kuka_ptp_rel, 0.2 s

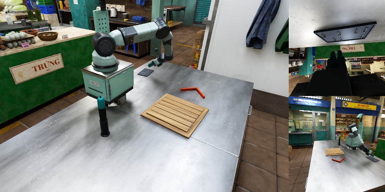R joints -56 75 28 77 29 52 43, -13 521 73, -80 6 -60, 0 -99 -11, 6. Camera 711 -725 649, -45 72 -53, 84 54 2

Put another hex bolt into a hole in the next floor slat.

PTP_REL {A1 3.22, A2 -5.04, A3 -2.20, A4 6.23, A5 -1.74, A6 -1.90, A7 -1.33}
GRIP(0.0)
